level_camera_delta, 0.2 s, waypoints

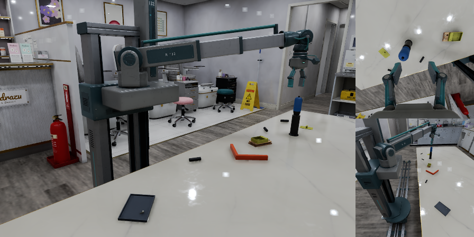R 600 149 1196, 0 100 0, -91 0 -40, 64. Base. Camera 425, 0 27 96, 100 0 0

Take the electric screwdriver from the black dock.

R535511518500501500500 B500500500
